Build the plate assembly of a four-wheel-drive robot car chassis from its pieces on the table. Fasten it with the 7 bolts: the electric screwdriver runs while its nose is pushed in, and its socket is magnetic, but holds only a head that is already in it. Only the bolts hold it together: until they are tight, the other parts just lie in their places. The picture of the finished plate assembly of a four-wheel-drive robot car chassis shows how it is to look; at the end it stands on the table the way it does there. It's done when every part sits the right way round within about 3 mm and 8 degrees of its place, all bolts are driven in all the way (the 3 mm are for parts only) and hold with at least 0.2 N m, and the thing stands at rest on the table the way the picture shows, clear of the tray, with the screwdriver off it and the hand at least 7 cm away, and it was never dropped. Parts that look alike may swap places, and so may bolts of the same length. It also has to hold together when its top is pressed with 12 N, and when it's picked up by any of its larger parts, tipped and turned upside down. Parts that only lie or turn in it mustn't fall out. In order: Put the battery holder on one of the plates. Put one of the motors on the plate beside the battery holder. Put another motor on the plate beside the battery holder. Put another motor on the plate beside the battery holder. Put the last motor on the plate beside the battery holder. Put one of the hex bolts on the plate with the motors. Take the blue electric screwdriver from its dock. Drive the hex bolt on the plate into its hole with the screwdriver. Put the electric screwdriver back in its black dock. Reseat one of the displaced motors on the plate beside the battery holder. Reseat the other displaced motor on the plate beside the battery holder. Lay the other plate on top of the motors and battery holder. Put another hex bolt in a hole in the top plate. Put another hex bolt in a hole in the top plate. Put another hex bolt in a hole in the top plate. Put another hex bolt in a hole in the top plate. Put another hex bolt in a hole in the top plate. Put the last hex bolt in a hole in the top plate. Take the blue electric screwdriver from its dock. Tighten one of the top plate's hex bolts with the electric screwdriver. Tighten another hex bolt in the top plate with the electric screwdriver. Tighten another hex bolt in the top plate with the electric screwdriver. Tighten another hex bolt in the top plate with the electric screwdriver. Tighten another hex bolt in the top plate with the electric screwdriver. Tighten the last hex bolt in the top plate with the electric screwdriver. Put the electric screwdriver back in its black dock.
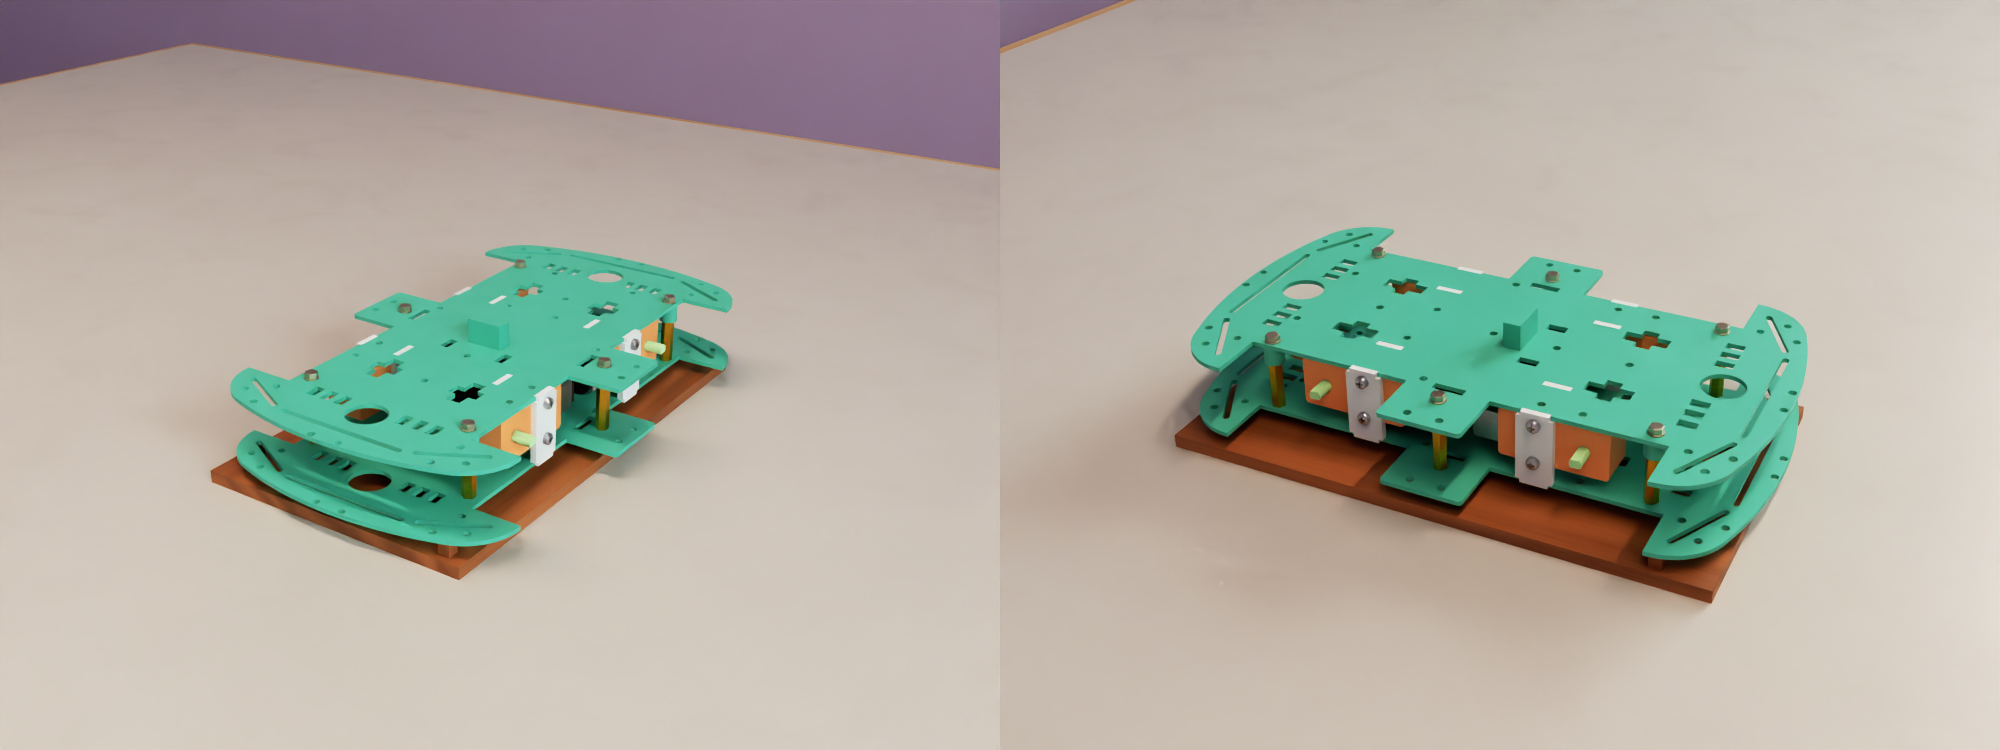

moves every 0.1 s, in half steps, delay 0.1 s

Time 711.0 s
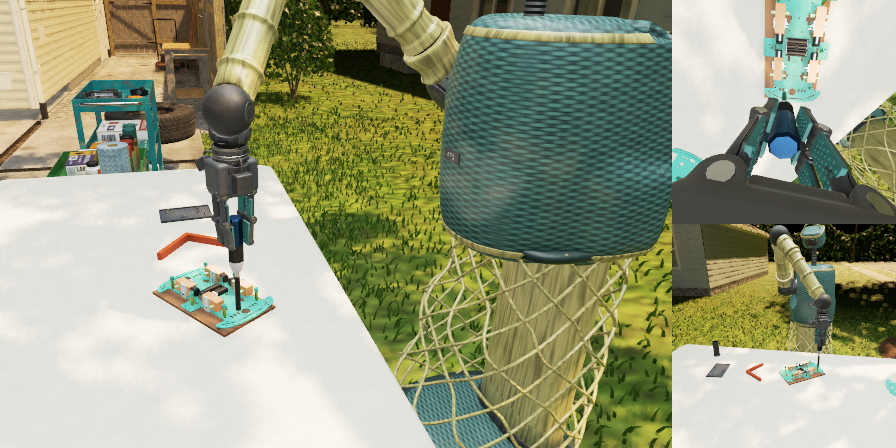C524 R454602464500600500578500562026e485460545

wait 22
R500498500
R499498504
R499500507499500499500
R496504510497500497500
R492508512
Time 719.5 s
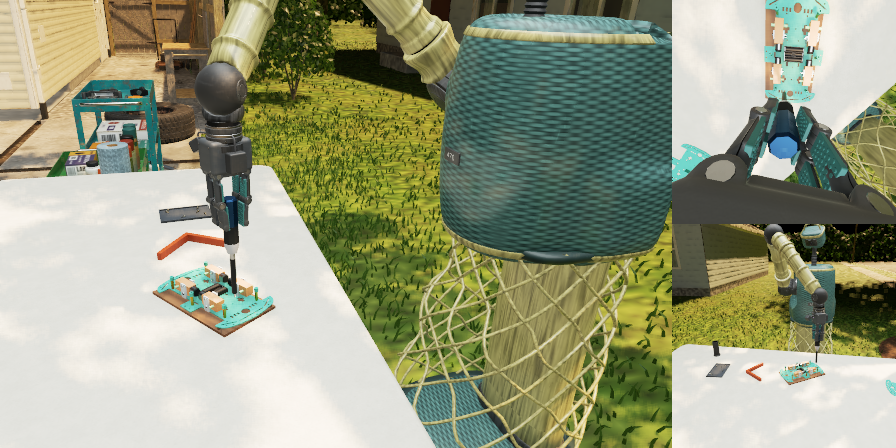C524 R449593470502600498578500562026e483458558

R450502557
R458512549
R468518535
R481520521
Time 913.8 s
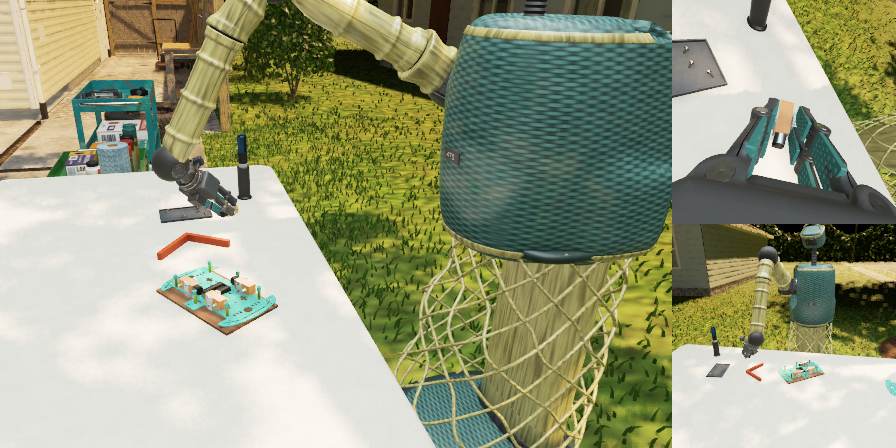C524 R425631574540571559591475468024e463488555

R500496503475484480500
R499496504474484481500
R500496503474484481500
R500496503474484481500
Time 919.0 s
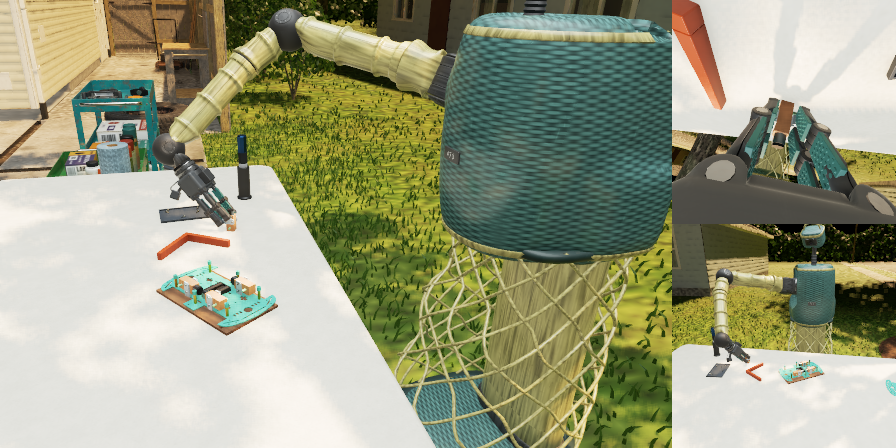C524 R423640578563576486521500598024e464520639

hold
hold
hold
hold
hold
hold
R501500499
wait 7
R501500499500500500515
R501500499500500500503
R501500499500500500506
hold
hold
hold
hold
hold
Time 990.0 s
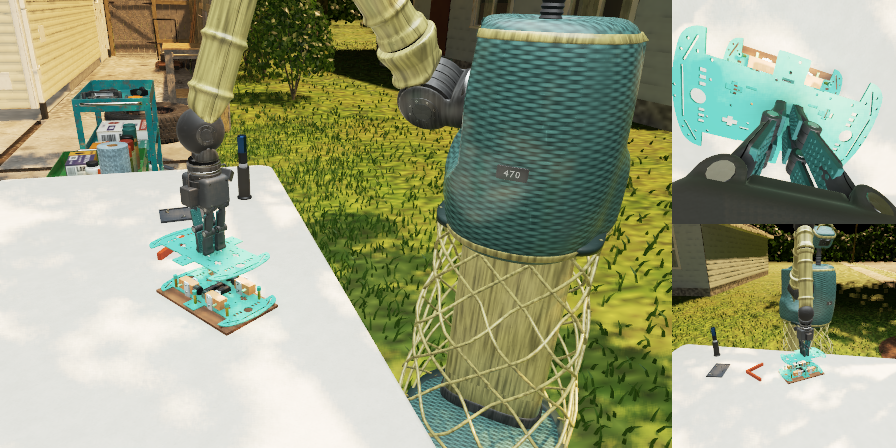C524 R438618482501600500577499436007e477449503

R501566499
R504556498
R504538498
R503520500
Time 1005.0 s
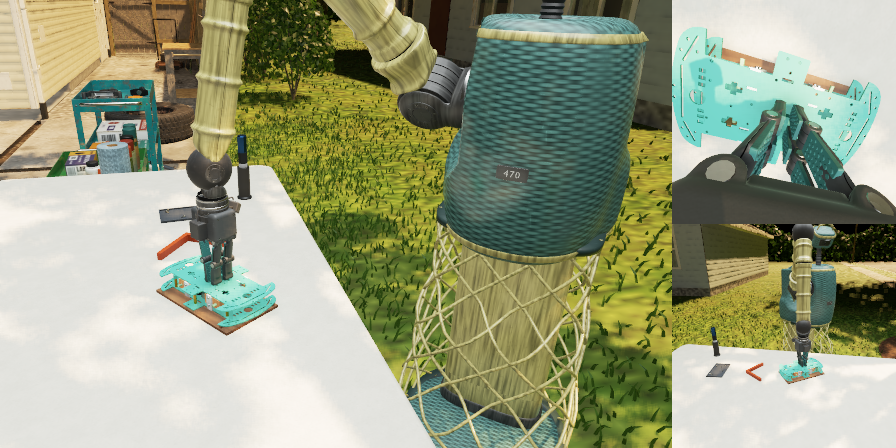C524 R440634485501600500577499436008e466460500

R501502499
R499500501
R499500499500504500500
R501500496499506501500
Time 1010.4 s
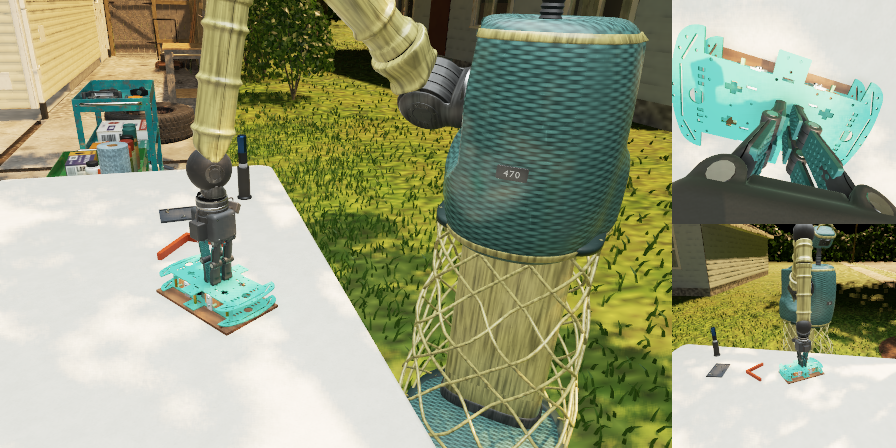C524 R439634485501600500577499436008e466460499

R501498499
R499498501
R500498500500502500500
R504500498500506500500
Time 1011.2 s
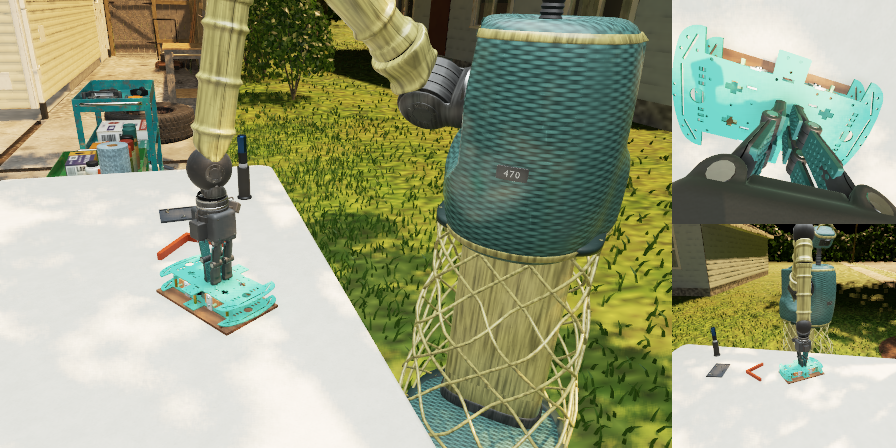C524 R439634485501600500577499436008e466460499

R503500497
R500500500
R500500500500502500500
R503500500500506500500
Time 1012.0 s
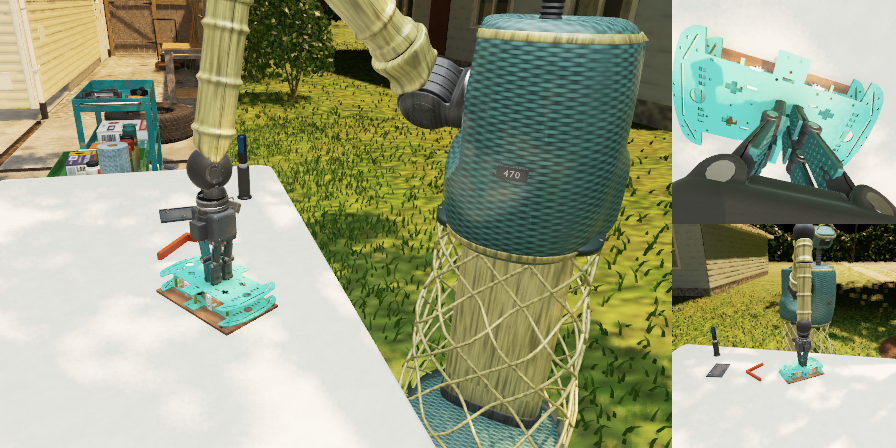C524 R440634485501600500577499436008e466460499

hold
hold
hold
hold
hold
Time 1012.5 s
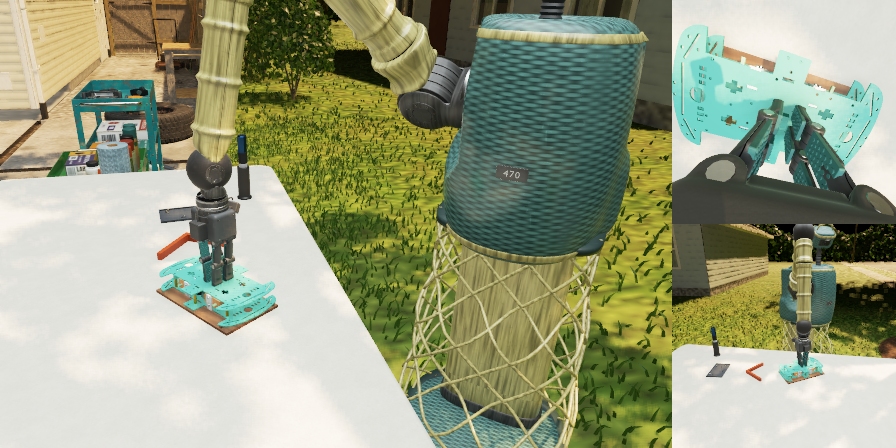C524 R440634485501600500577499437014e466460499

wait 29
R501498499500500500492
hold
hold
hold
R501500501
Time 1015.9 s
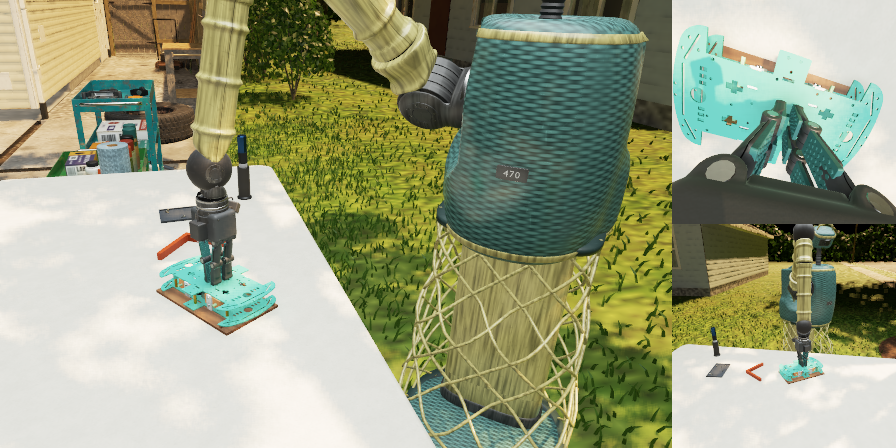C524 R440634484501600500577499437007e466460499

hold
hold
hold
R501500499500502500504
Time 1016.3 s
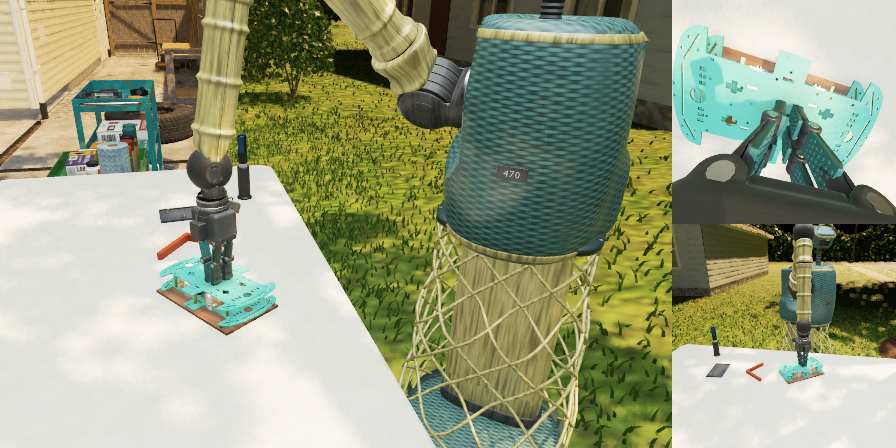C524 R440634485501600500577499437007e466460499

R503500497
R501498499
R499498501500496500497
hold
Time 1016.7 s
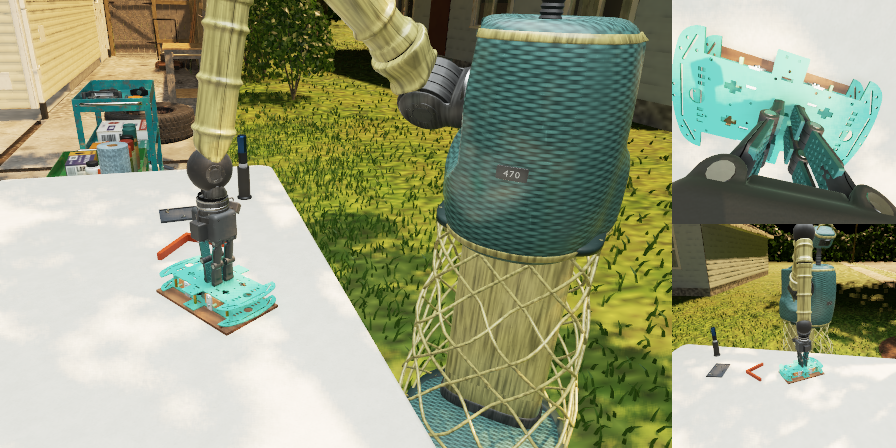C524 R440634484501600500577499437010e466460499

R501500499
hold
R499500499500504500500
R497500500499506501500
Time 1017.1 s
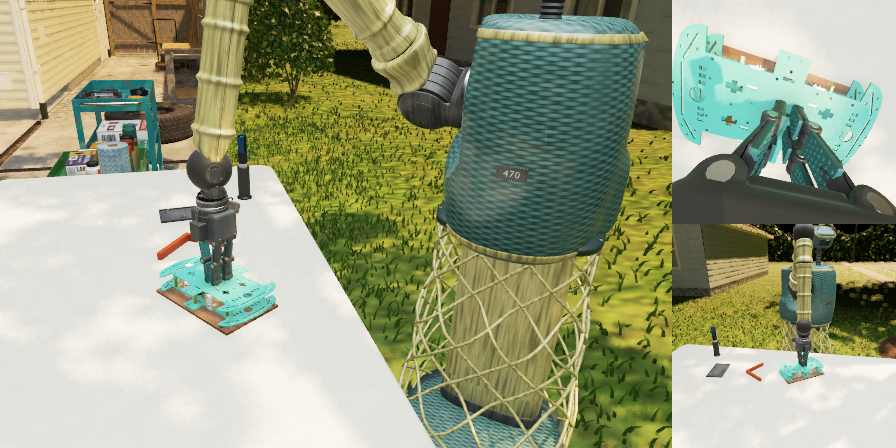C524 R440634484501600500577499436008e466460499

R501500499
R503500500500498500500
R501500501500494500500
R500500503500494500500
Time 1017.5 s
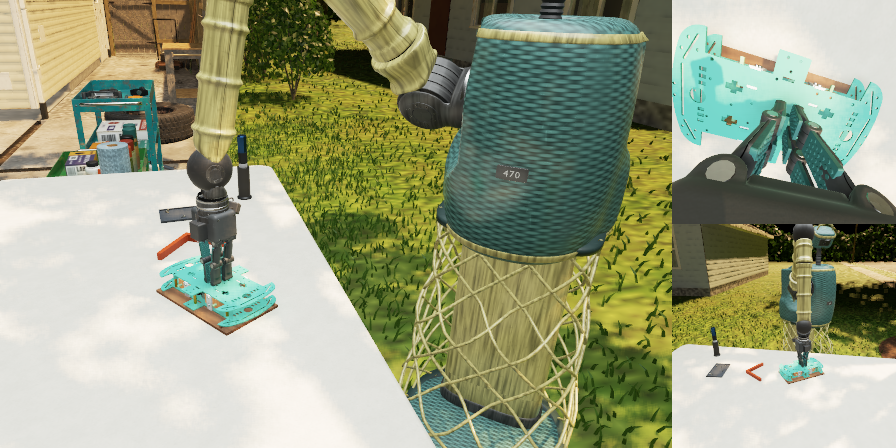C524 R440634484500600500578499437008e466460499

R503498500
R503498500500502500500
R500498500500506500500
R500498500500506500500
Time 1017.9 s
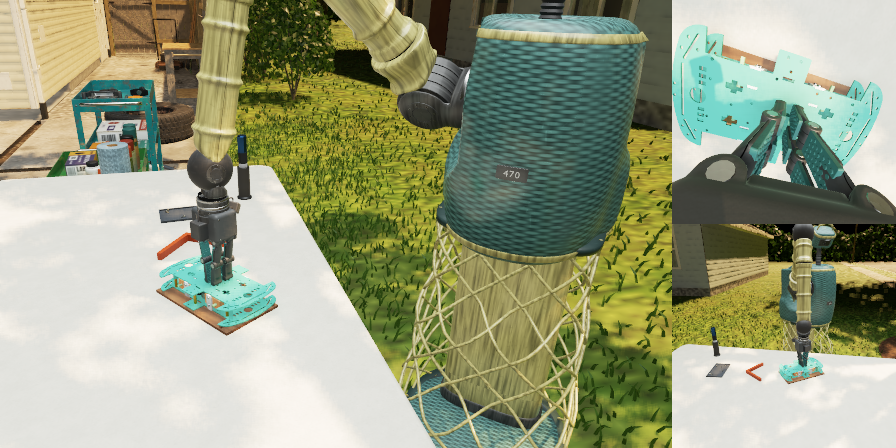C524 R440634484500600499577499436008e466460500

hold
R503498500500498500500
R500498500500494500500
R499498501
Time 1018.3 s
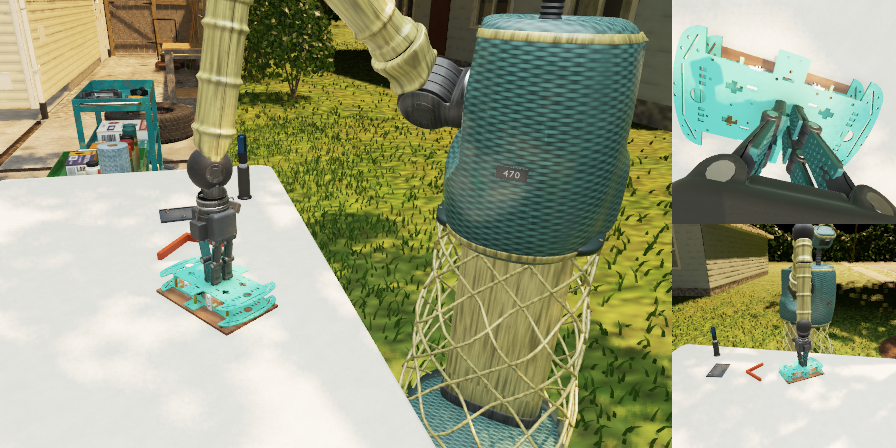C524 R440634484501600499578499437008e466460500

R501500501500500500500
R503500500500502500506
R501500499
hold
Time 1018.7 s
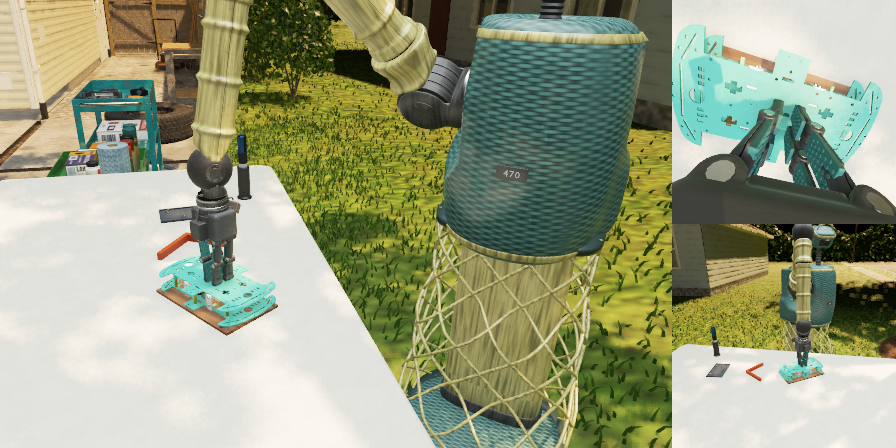C524 R440634485501600499577499437014e466460500

R501500499
hold
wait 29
R500498500500500500493
hold
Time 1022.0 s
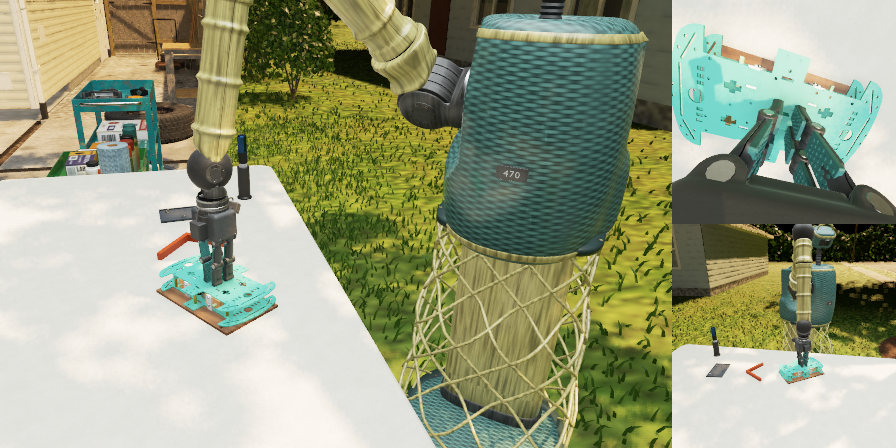C524 R440634484501600499577499437013e466460500

hold
hold
hold
R501498499500500500497
R500496500500500500505
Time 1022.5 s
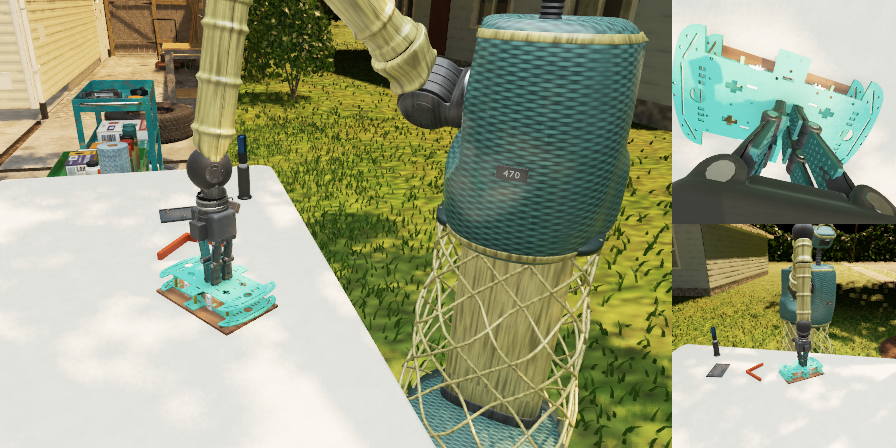C524 R440634484501600499577499437007e466460500

R500496500
hold
hold
R500500500500500500514
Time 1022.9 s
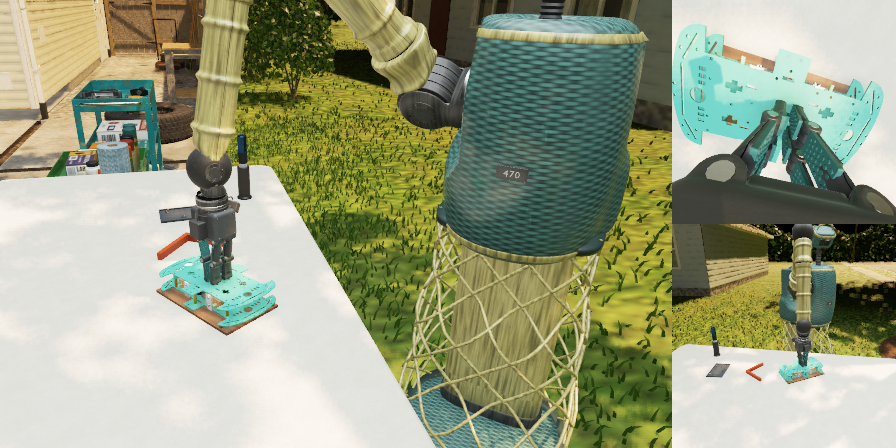C524 R440634484501600499577499437007e466460500

hold
R499500501500498500487
R501500499
R504500498
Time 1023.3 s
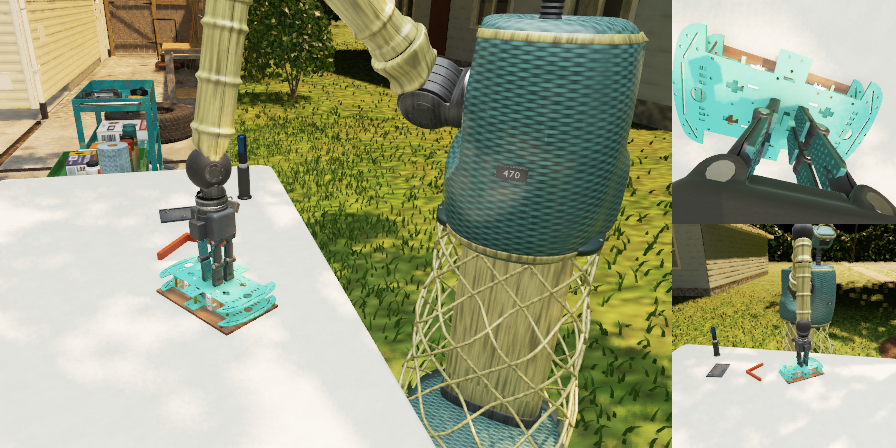C524 R439634484501600499578499437012e466460500

R503500500500502500500
R500500503500506500500
hold
R504500498
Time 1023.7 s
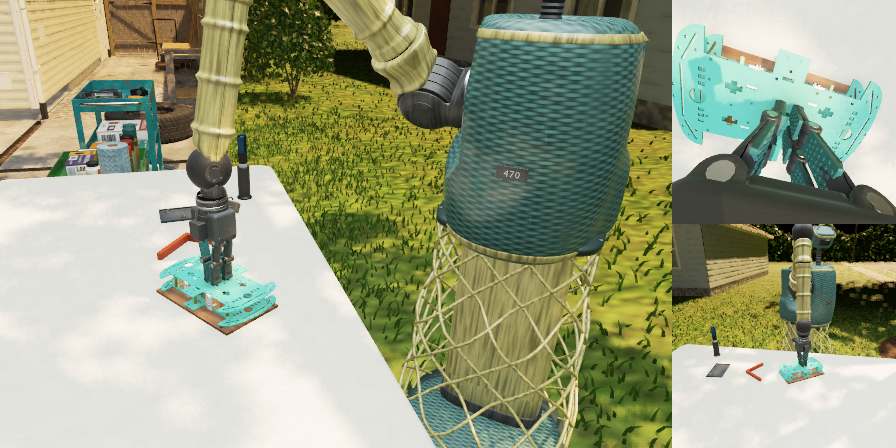C524 R440634485501600499576499435008e466460500

R501500499500496500500
R497498500501494501500
R500498500
R503500497500498500500
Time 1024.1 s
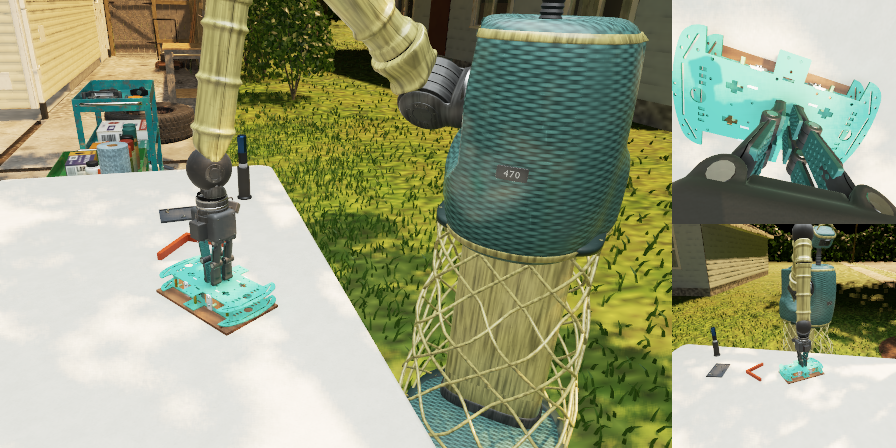C524 R439634485501600500578499437008e466460499

R501500499500502500500
R497500503500506500500
R499500501
R503498497
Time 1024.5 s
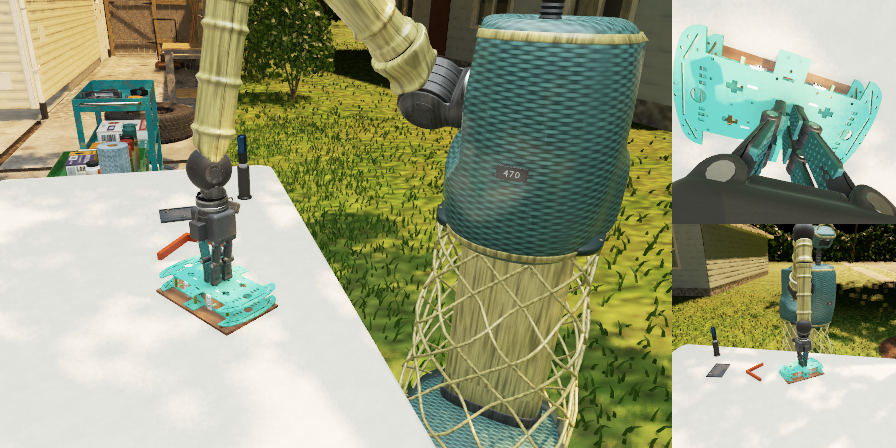C524 R439634485501600500576499436008e466460499

R501498499500498500500
R499498501500494500500
R500500500
R503500500
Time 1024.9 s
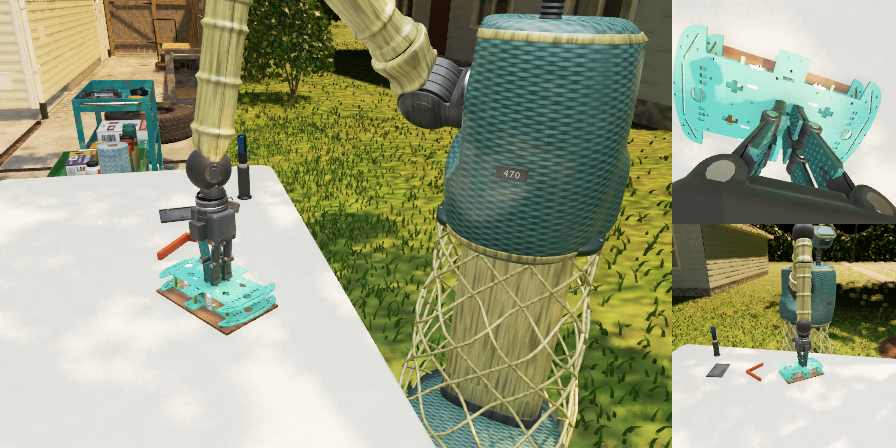C524 R439634484501600500578499437008e466460500

hold
R501500501500502500506
hold
R501498501500502500500
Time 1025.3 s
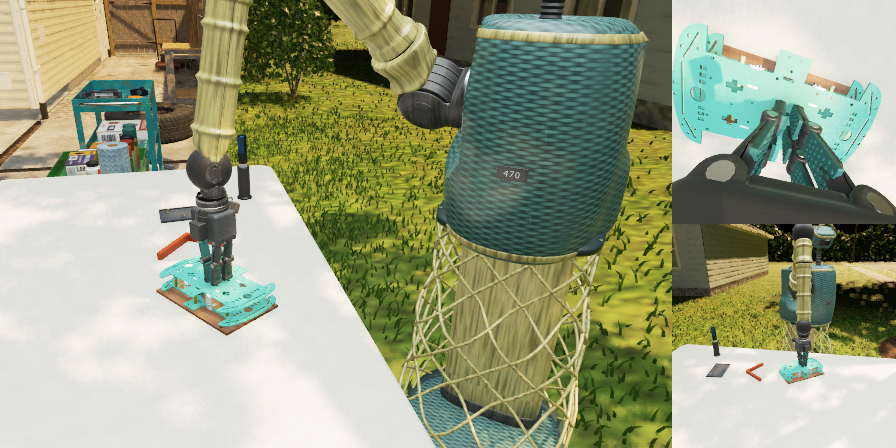C524 R440634485501600500578499437014e466460500

hold
hold
hold
hold
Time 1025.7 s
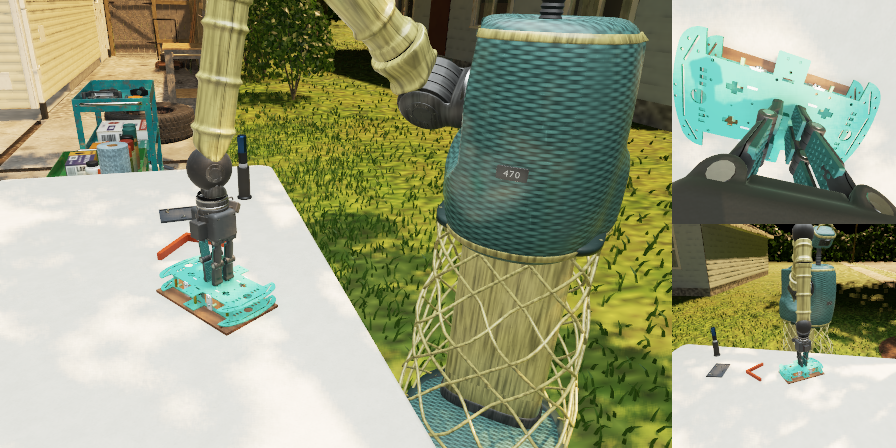C524 R440634485501600500577499436014e466460500

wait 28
R500500500500500500495
hold
hold
hold
hold
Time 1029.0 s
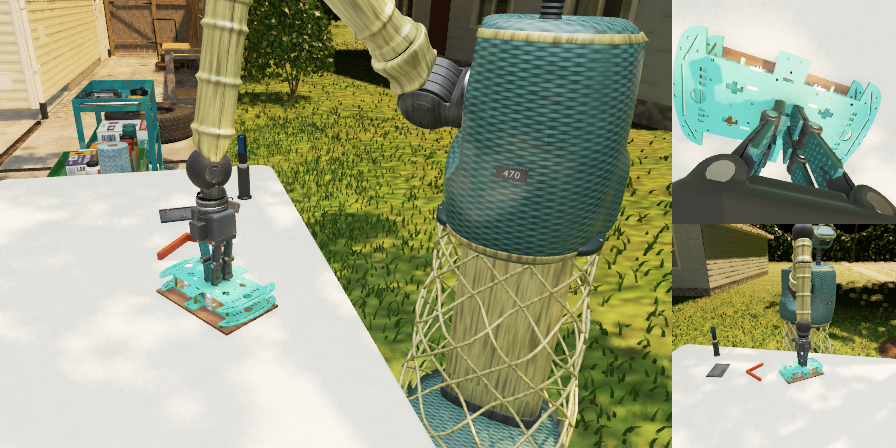C524 R440634485501600500577499436009e466460500

R500498503500498500500
hold
R504498498500502500500
R506500497500504500500
R500500500
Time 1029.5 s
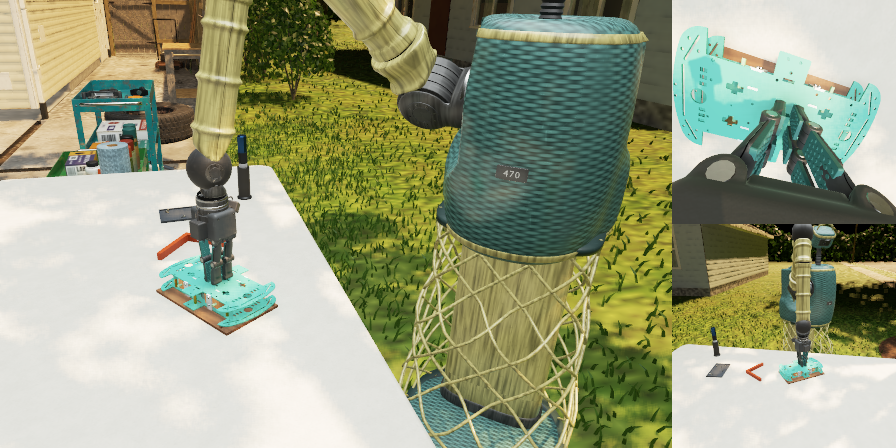C524 R440634485501600500577499436009e466460500

hold
R500500500499496501500
R503500497
R500498500500496500500
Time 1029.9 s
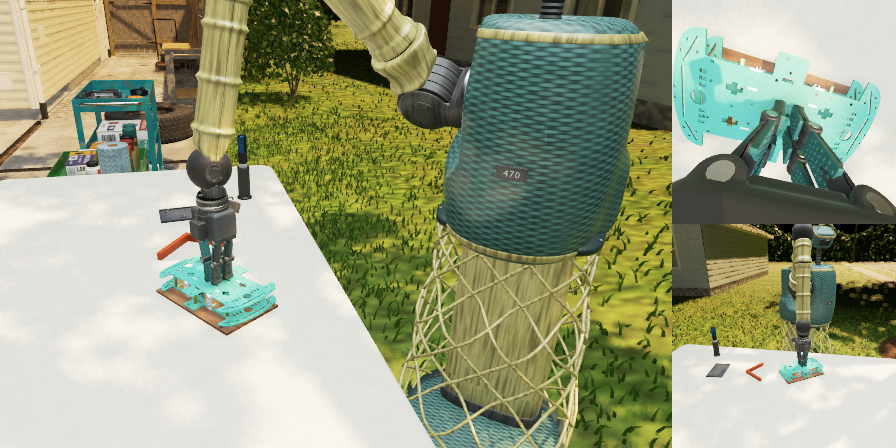C524 R440634485501600499578499437009e466460500

R500498503501500499500
R501498501500504500500
R503500500501506501500
hold
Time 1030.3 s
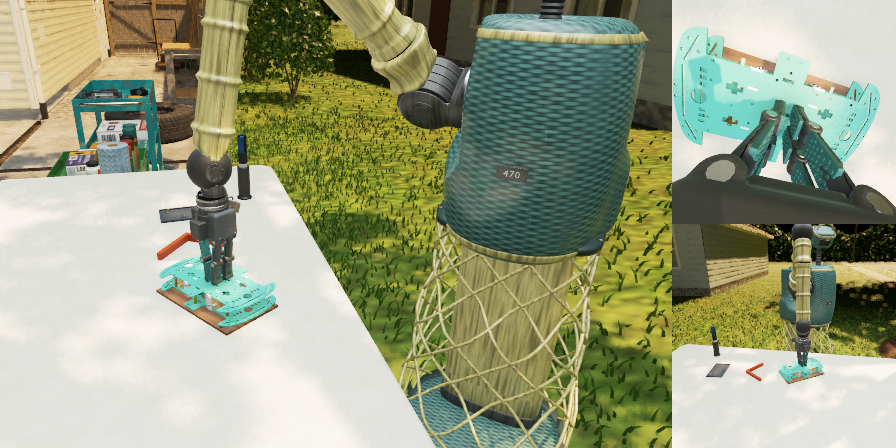C524 R440634485501600499577499436009e466460500

R500498500500500500500
R501498499500496500500
R501500499500494500500
R500500500
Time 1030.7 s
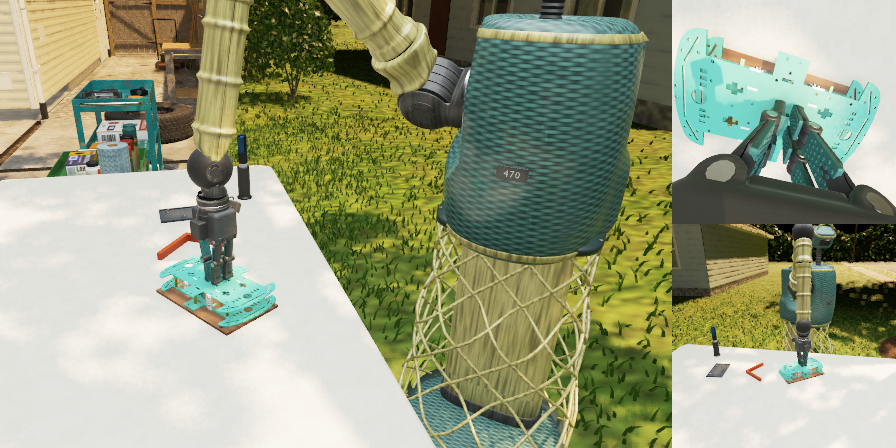C524 R440634485501600500577499437009e466460499

hold
R501500499500504500500
R503500497500506500500
R500500497500502500500
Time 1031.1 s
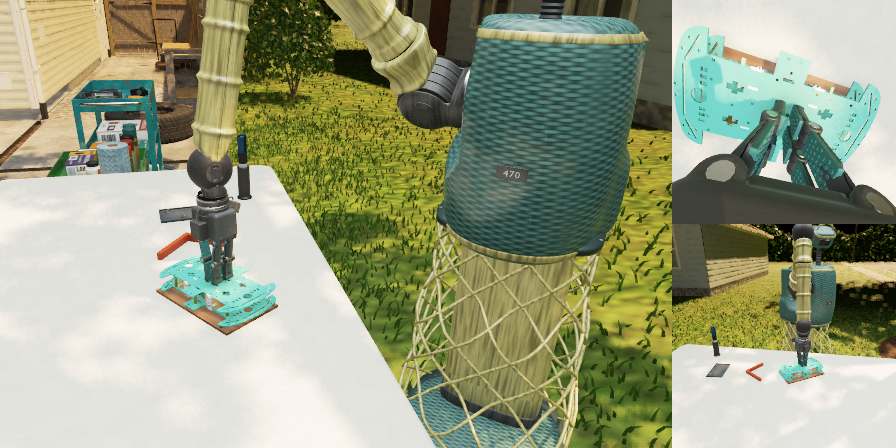C524 R440634485501600500577499436009e466460499

R500500500500498500505
hold
hold
R501498499
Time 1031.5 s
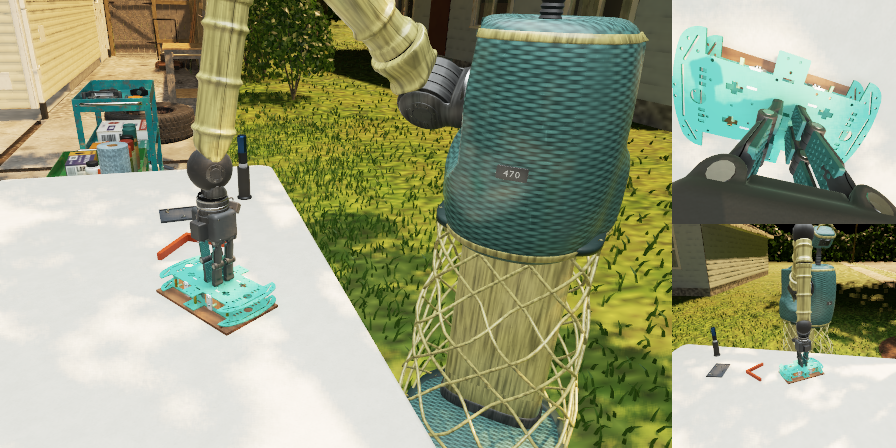C524 R440634485501600500577499436014e466460499

hold
R500498500
hold
hold
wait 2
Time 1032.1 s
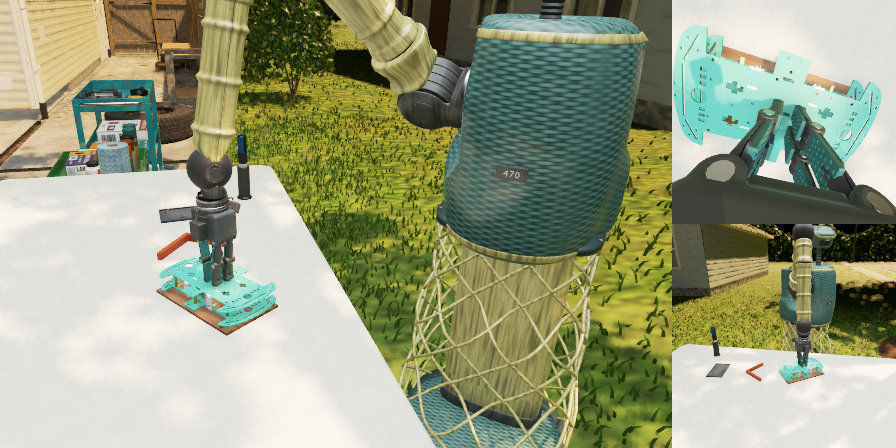C524 R440634484501600500577499436014e466460499

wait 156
R501492501
R503482500500500500497
R501466499
R500450497
R497432497
